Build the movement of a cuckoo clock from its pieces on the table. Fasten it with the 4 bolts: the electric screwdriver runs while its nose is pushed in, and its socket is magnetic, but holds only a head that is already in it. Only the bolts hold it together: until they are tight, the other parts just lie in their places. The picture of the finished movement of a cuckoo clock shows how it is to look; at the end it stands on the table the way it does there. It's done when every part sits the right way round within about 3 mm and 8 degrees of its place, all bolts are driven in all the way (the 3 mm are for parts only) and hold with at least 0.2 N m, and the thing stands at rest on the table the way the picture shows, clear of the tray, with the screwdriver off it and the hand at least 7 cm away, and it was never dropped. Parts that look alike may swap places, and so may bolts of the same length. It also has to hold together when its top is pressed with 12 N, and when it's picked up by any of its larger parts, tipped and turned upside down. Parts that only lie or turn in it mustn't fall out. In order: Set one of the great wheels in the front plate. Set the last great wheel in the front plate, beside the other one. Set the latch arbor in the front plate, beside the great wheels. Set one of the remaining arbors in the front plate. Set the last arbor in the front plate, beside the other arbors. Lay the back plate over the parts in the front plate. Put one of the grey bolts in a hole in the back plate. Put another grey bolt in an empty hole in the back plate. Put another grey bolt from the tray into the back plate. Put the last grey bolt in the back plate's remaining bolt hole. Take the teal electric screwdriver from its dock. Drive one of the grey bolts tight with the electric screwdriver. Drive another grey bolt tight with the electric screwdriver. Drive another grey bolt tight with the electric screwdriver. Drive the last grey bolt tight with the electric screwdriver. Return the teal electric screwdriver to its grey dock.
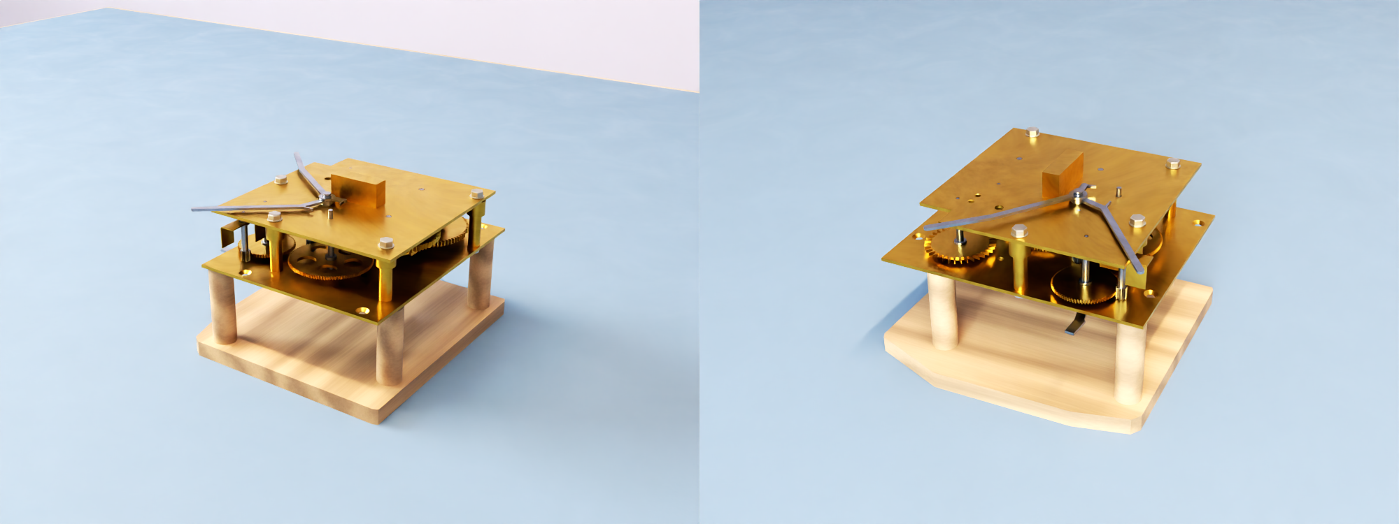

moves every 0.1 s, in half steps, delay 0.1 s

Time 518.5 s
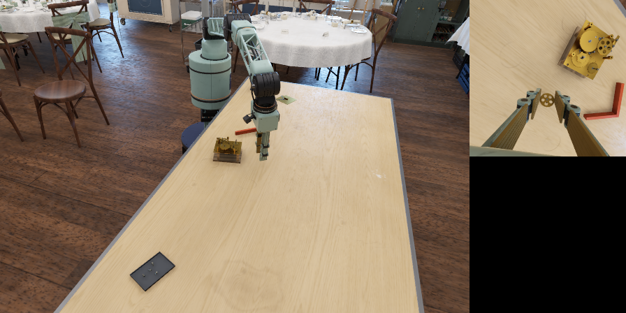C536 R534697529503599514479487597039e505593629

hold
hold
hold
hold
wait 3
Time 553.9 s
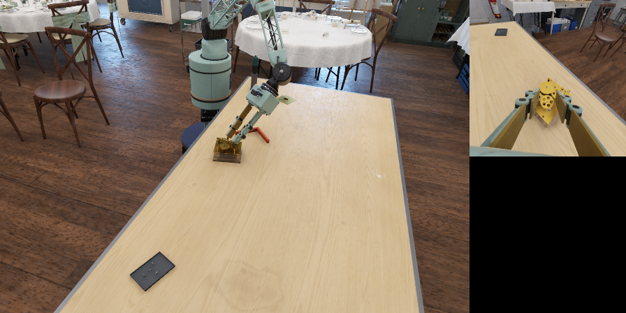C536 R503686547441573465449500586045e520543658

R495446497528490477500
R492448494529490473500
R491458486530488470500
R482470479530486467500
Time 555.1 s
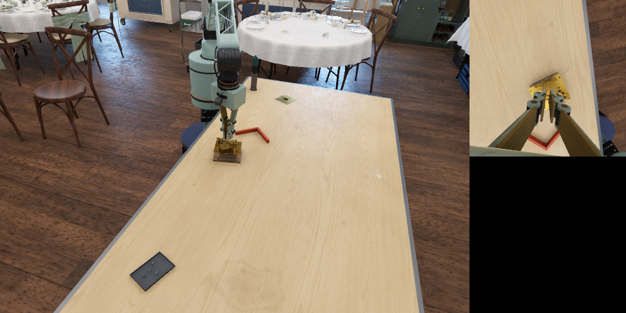C536 R496685539504599510422497563008e483559639

hold
R501500502
hold
hold
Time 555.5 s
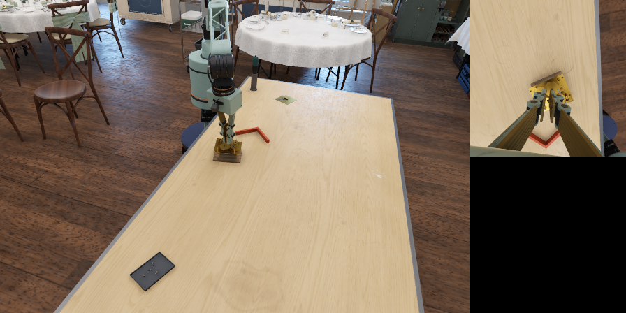C536 R496687539507599511422499562008e482560639

hold
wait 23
R503500503
R510504512493496504500
R518506521484494506500
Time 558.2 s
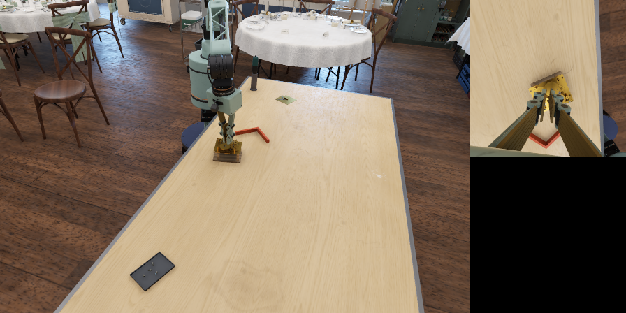C536 R496688540507599510422499562008e483557640

R523504530478492508500
R523504533478492511500
R520506527482494510500
R515508518488496507500
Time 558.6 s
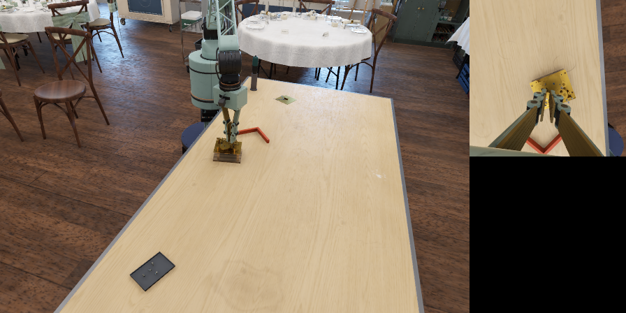C536 R501689546501600496418504557008e488542650

R506506508
hold
hold
hold
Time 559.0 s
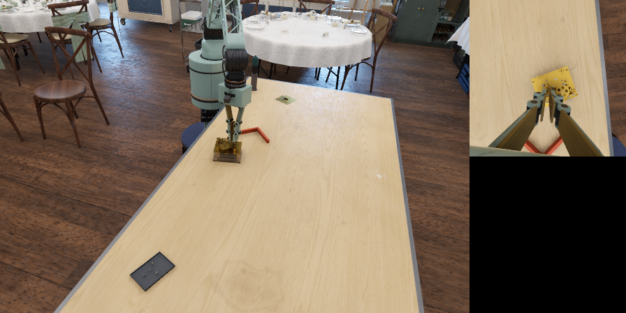C536 R502690547499600492417504556008e490541651

hold
R500504500
R500508500
R500510500
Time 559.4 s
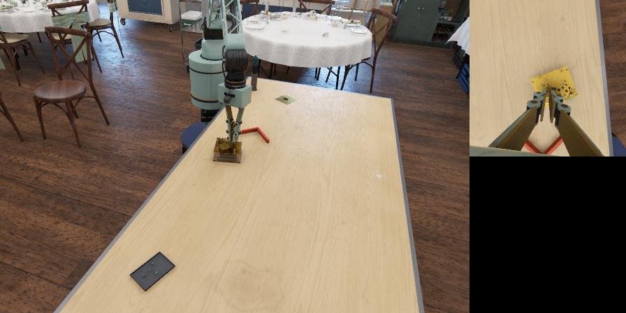C536 R503691547499600492417504556008e490541651

hold
R501502502
hold
R500500500
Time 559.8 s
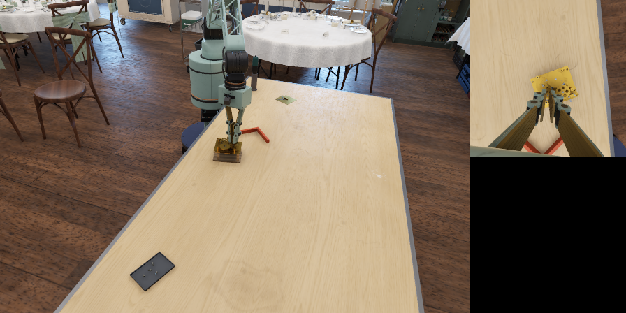C536 R503692547499600492417504556008e490541650

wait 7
R500502500
R500506500
R500506500
R500504500
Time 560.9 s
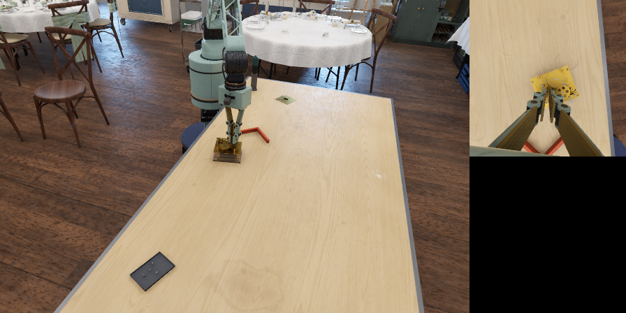C536 R503692547499600492417504556008e490542650

hold
hold
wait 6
R500504497503500500500
R500504497507500499500
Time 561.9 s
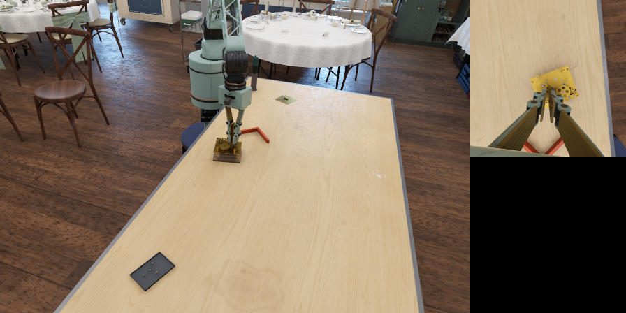C536 R503692547499600493417503556008e490542650

R501504494510500499500
R501504494510500499500
hold
R499504498502500499500
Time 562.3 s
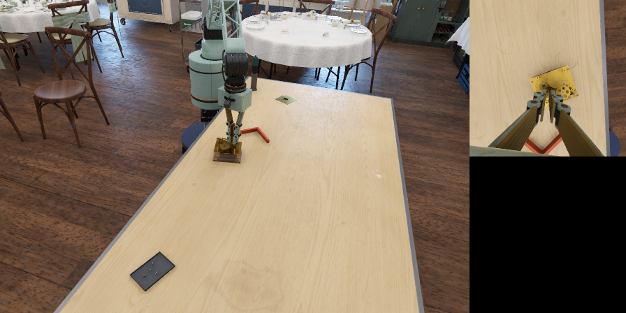C536 R503692547499600500417499556008e490547646

hold
hold
hold
hold
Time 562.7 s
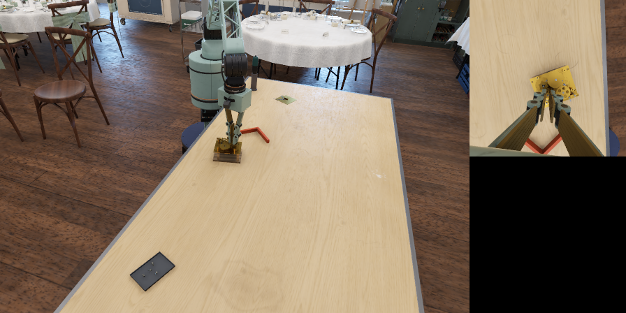C536 R503692547500600500417500556008e489547646

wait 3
R500500500
R500494500
hold
R500496497
hold
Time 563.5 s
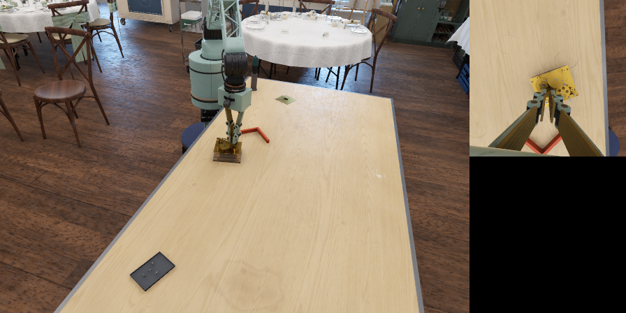C536 R503692547500600500417500556008e489547647

hold
R500498500
hold
R496496495502500499500
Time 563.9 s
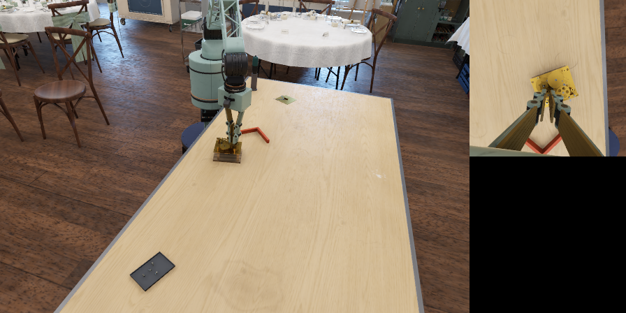C536 R503692546500600500417500556008e489547647

R489486483507500496500
R480478470512500493500
R474482462515500490500
R476492465515500490500
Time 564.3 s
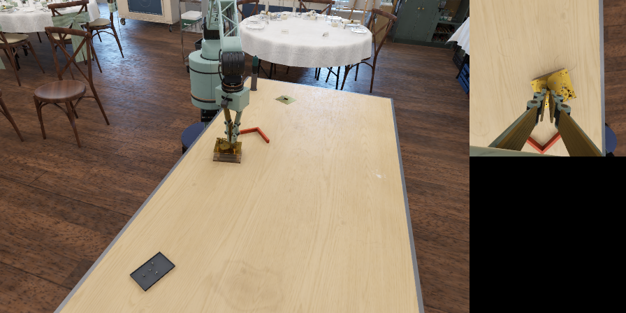C536 R500688542503600505417499556008e485555641

R486500477510500494500
hold
hold
hold
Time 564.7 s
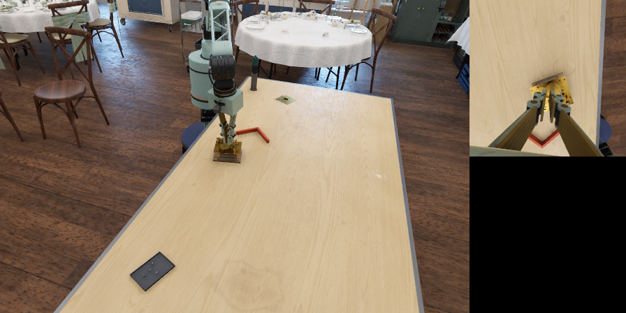C536 R497687538506599512417499556008e483562638

hold
hold
hold
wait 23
R507504512495502504500
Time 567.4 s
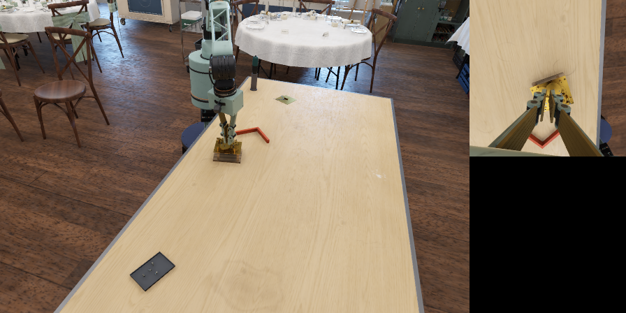C536 R497687538506599511417499556008e483562638

R520508530488508510500
R526508541483510511500
R524510538485508510500
R515510524491504508500
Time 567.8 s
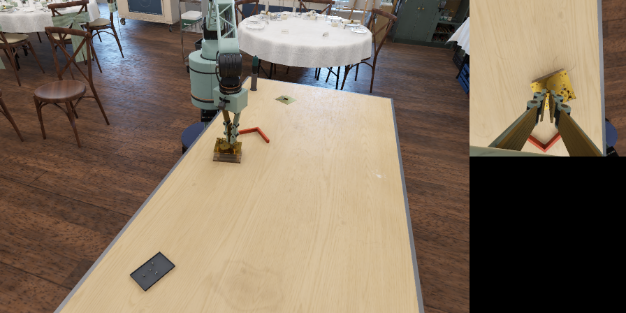C536 R501690545501600503420499561008e488548646

R509504511
hold
hold
hold
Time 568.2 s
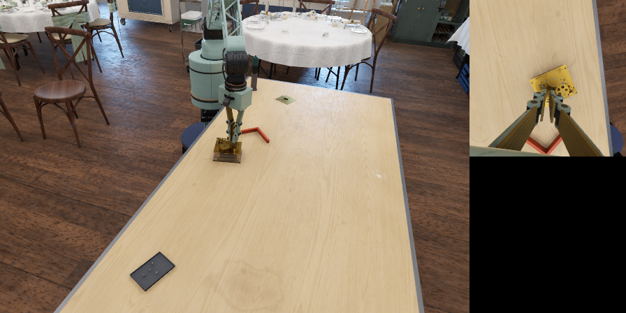C536 R503690547499600500421499562008e490547647

hold
R500504500
R500510500
R500510500
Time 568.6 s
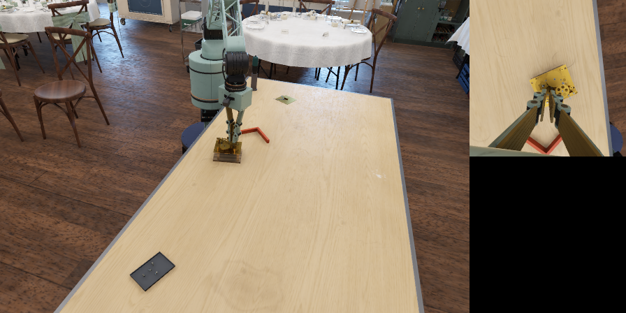C536 R503691547499600500421499561008e490547647

hold
hold
hold
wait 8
R500504500
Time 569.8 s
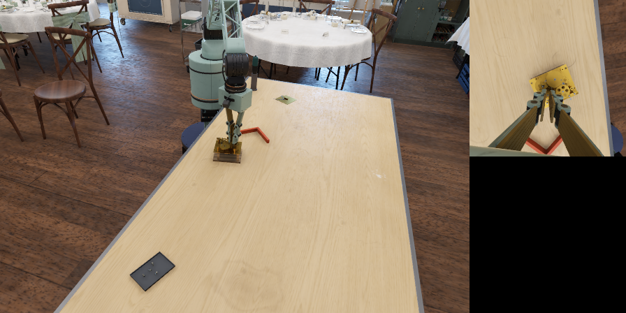C536 R503692547499600500421499561008e490548646

R500506500
hold
hold
hold
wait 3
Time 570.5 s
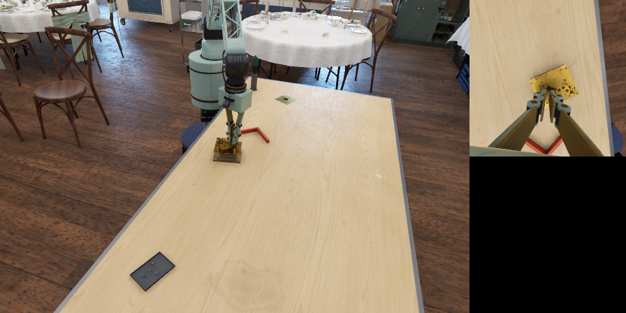C536 R503692547499600500421499561008e490548646

hold
R500500500
R500496500
R500494500
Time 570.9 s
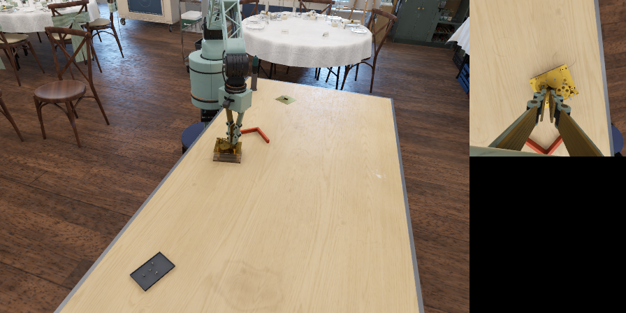C536 R503692547499600500421499561008e490548646

R500494500
hold
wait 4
R499498498
R491490486505500496500
